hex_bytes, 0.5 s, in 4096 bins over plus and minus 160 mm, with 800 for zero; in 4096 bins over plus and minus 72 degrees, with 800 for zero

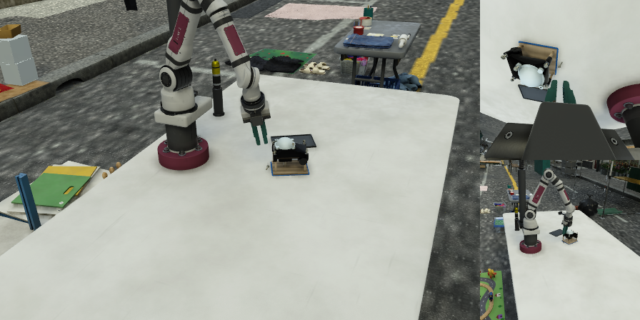R 42 666 1365, 15 94 31, -99 16 -2, 11. Camera 1535, -2 47 88, 100 4 0

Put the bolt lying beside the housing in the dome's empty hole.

815815A4381283C819DBD
